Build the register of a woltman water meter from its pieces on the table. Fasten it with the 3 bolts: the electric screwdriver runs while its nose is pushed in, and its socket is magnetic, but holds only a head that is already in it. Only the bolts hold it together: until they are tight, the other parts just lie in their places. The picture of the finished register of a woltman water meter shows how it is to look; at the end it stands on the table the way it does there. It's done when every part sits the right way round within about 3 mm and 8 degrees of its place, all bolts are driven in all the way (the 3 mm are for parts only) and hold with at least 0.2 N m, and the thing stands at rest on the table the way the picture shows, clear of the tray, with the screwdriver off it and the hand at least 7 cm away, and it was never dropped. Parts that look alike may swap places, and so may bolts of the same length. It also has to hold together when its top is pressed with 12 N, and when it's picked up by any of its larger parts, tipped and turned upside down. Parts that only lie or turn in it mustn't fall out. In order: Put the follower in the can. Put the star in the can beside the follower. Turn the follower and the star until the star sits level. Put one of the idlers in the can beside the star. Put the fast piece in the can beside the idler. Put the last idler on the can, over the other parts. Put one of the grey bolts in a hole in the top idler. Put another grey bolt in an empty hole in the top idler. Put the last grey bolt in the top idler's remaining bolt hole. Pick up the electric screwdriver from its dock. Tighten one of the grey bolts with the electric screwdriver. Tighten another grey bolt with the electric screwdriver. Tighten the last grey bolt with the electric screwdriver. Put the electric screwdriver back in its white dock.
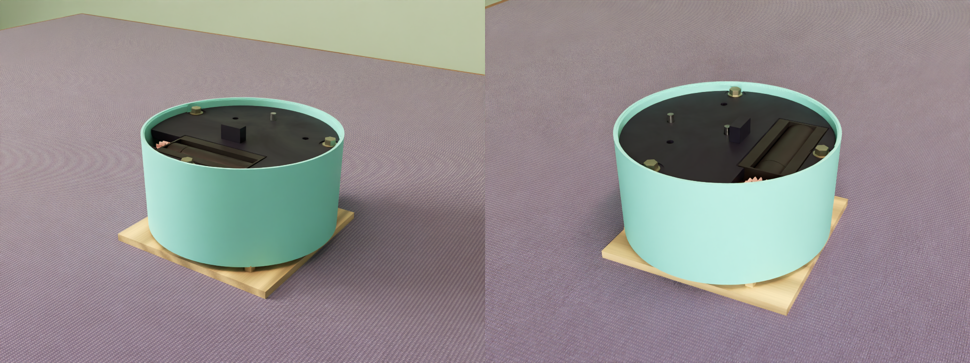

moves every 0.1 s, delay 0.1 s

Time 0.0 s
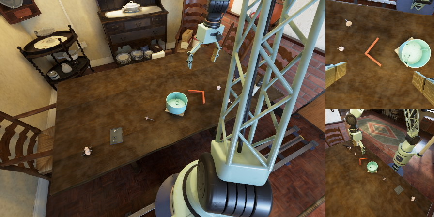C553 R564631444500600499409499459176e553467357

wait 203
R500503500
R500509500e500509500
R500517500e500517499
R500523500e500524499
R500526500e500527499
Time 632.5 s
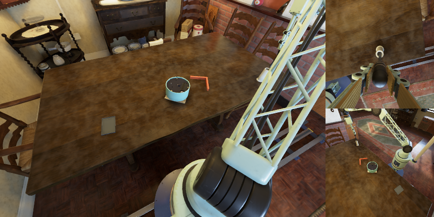C553 R688602449502598482600499502036e619503369

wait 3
R500501500
R500503500
R500508501
R500513501
R499520501
R499525501
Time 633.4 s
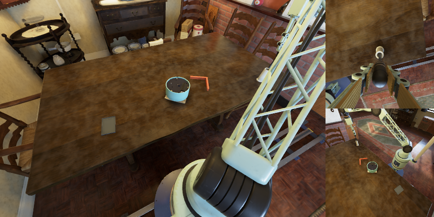C553 R689606450502598482600499502036e619504370

R500528501
R501527501
R501525500
R500522499
R500516498
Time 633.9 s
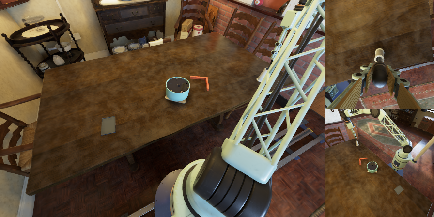C553 R689620450501598481600499502036e621508372

R499511499
R499507499
R499505499
hold
hold
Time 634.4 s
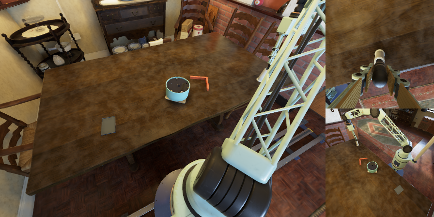C553 R688627449502598482600499502036e621509372

hold
hold
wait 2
R499501501
R499502501
R500503500
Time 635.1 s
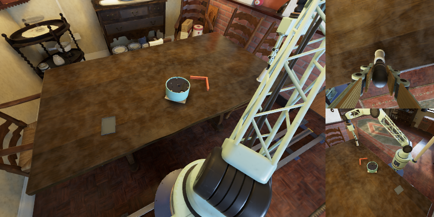C553 R688627450502598482600499502036e621509373

R500502499
R500503500
R500503500
R500503500
R500502500
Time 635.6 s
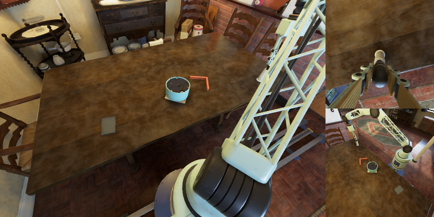C553 R688629450502598482600499502036e621510373

R500502501
R500502501
R500503501
R500503501
hold
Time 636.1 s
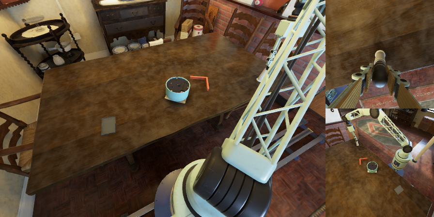C553 R688631450501598481600499502036e621511373

R501499500
hold
hold
hold
hold
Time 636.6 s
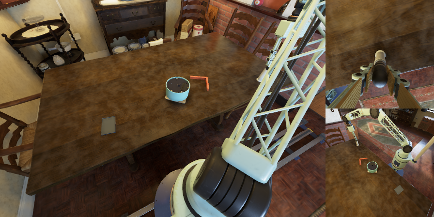C553 R688631449501598482600499502036e621510373

hold
R501500501500500500520
hold
hold
hold
hold
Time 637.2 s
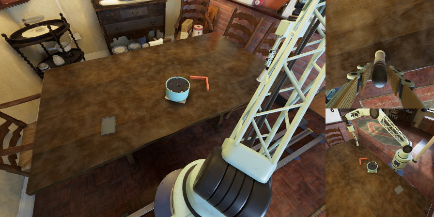C553 R688631450501598481600500502057e622511374

hold
hold
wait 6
R500499500
R500496500
R500491501
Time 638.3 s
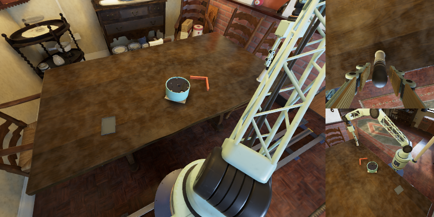C553 R688631450501598481600499502056e622511373

R500483500
R500476500
R500467500
R500461500
R499459500
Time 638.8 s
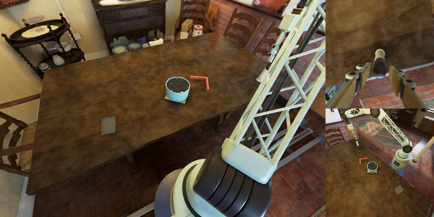C553 R688620450501598482600499502056e620508371

R498464500
R498474499
R498484498
R499494499
hold
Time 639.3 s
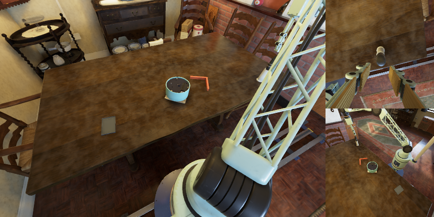C553 R687604450501598482600499502056e618503369

hold
hold
hold
hold
hold
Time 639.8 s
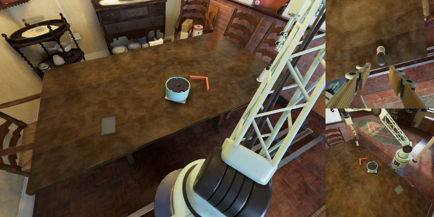C553 R687603449501598482600499502056e618503369

hold
hold
hold
hold
hold
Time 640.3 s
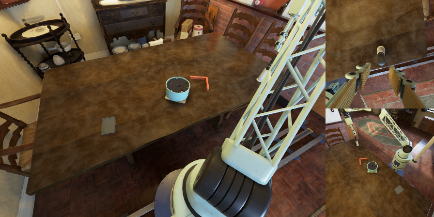C553 R687603449501598481600499502056e618503369

done
